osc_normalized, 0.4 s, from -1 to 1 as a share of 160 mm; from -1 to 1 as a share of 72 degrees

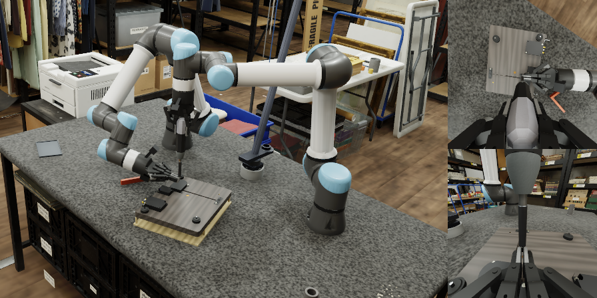R 423 -40 118, -49 85 -22, 87 50 1, 2. L 410 -22 323, 1 2 -100, 51 -86 -2, 32. Camera 1482 1122 1032, -67 -59 -44, -69 72 9

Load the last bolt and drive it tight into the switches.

[0.000, 0.000, 0.000, 0.000, 0.000, 0.000, 1.00, -0.010, 0.011, -0.001, 0.000, 0.000, 0.000, 0.48]
